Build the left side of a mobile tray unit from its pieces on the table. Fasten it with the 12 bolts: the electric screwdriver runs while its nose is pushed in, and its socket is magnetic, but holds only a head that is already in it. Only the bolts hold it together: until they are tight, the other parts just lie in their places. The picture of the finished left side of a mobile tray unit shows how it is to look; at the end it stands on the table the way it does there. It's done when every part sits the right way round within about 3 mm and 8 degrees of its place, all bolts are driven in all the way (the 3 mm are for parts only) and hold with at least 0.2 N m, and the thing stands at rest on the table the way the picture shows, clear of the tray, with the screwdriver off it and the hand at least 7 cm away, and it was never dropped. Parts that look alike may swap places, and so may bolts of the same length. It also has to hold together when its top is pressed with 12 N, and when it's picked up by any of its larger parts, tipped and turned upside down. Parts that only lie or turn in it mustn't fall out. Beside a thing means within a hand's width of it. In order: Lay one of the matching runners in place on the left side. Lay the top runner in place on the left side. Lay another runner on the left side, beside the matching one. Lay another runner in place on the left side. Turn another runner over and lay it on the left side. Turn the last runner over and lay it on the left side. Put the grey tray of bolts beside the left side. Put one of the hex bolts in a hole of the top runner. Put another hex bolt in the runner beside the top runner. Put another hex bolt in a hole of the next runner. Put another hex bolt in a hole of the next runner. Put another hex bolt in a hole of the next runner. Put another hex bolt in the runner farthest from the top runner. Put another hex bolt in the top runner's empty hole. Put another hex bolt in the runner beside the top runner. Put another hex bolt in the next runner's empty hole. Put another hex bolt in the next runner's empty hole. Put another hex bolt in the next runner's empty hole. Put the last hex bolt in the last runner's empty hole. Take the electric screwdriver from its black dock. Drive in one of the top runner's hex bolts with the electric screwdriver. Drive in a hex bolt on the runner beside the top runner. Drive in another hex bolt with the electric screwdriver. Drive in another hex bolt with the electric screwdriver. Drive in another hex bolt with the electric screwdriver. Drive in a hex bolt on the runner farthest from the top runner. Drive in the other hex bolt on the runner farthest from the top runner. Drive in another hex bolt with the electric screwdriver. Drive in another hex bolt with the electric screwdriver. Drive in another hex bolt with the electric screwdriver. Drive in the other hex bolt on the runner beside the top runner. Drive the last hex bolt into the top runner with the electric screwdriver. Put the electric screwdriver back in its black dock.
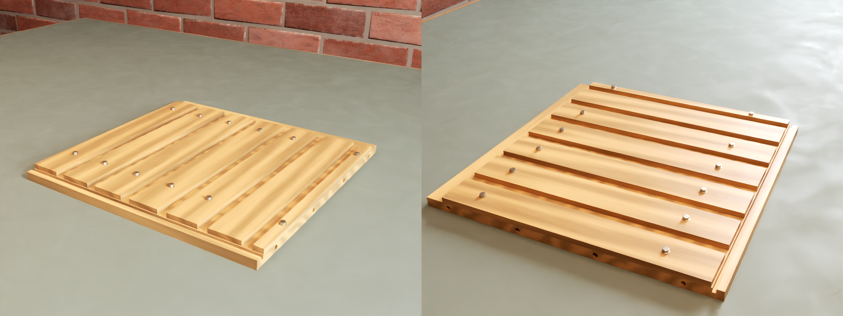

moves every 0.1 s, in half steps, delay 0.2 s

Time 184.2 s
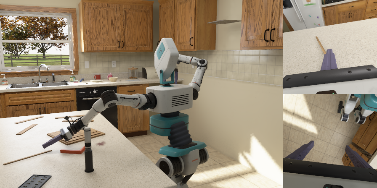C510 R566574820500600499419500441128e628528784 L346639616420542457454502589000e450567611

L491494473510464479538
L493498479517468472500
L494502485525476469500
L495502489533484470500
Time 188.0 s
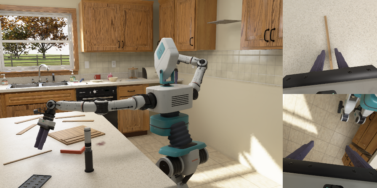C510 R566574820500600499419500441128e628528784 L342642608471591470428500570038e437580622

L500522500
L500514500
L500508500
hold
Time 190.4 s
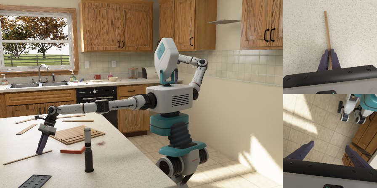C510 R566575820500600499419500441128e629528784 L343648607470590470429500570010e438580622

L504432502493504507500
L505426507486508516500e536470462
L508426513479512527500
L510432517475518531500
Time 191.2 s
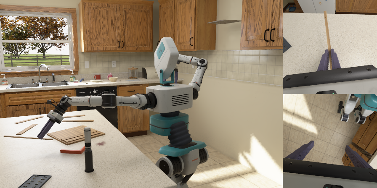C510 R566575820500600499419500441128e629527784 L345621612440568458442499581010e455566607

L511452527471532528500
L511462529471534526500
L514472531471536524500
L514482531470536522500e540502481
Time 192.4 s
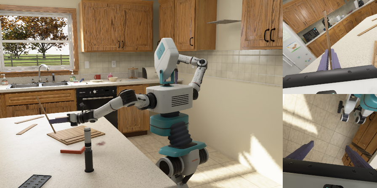C510 R566574820500600499419500441128e628528784 L356605633401511511515545588010e484566594

L524504533470544500500
L524510531470544498500e532644494
L526510531471544493500
L528506535473546491500
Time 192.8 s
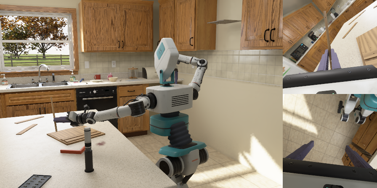C510 R566575820500600499419499441128e628528784 L361606641410516539540563567010e494589591

L530506535473544489500
L530508533473542489500
L530510529472542487500
L529514527472542483500
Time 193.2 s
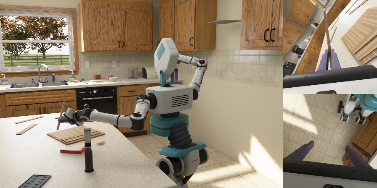C510 R566574820500600499419500441128e628528784 L368607648429532562562570535010e488595592

L529520525470540481500
L531526525469538479500
L533534522471538477500
L531542521471536477500
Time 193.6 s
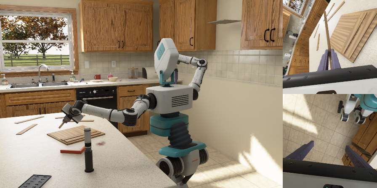C510 R566574820500600499419500441128e628528784 L374611653456555571576565497010e476587594

L530548519469534475500
L532552516469532473500
L532554516469532473500
L530554515468530471500
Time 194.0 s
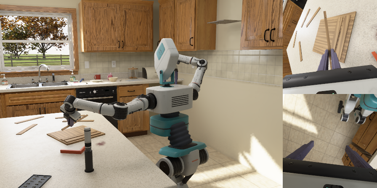C510 R566574820500600499419500441128e628528784 L381620658487576564580546462010e461580601

L528554513468528471500
L528554513469526473500
L523550509473522477500
L517544506482514484500
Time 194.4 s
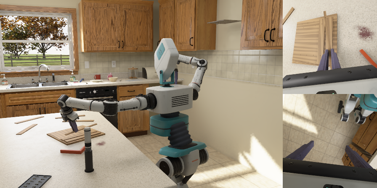C510 R566574820500600499419500441128e628528784 L388632661517588543575516436010e447579612

L508534503491508491500
L502522502
L500512500498500500500
L500504500
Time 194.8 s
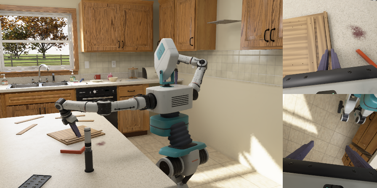C510 R566574820500600499419500441128e628528784 L391641662531590530569500428010e441581617

hold
hold
hold
hold
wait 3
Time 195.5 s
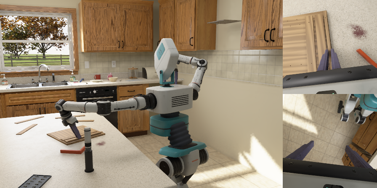C510 R566574820500600499419500441128e628528784 L391642662531590530570500428010e441581617

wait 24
L500502500
L502504498
L504506496
L504508496
L502508498
L500508500
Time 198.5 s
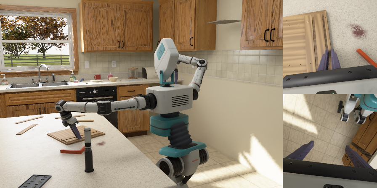C510 R566574820500600499419500441128e628528784 L392644662531590530570500428010e442581616

L500506500
L500506500
L500506500
L500504500
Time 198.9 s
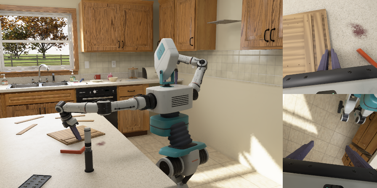C510 R566574820500600499419500441128e628528784 L392645661531590530569500428010e442581616

L500506500
L500506500500500500500
hold
hold
hold
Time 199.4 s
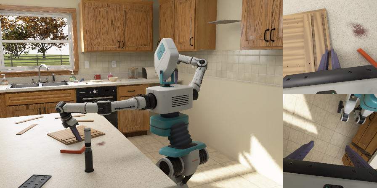C510 R566575820500600499419500441128e628528784 L392645662530590530569501428010e442581616

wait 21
L500506500500500500515
L500506500500500500503
hold
hold
hold
hold
hold
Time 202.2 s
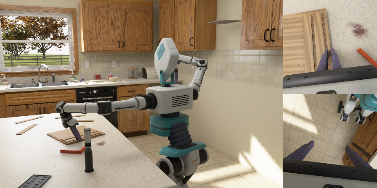C510 R566575820500600499419500441128e628528784 L392645661531590530570501428013e442581616

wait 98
L498504500
L494504497
L487502489
L480500482
L473494475
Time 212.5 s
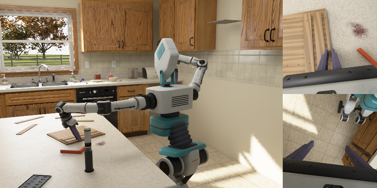C510 R566575820500600499419499441128e628528784 L391645661531590530569500428013e441581617

L471488473
L473476475
L477464477
L482464482
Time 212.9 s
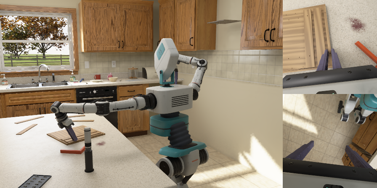C510 R566574820500600499419500441128e628528784 L385642655531590530569501428013e438582621

L487468489
L493482495
hold
L500500500
